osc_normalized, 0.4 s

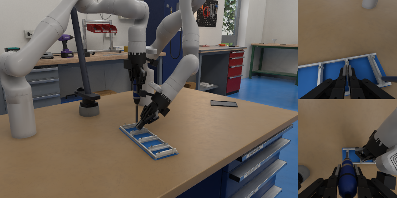R 304 65 181, 0 0 -100, 97 -24 0, 30. L 379 24 49, -27 -61 -74, -92 40 0, 4. Camera 1093 -584 408, -71 65 -26, 67 74 1

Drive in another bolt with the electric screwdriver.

[0.000, 0.000, 0.000, 0.000, 0.000, 0.000, 1.00, 0.000, 0.000, 0.000, 0.000, 0.000, 0.000, 0.84]
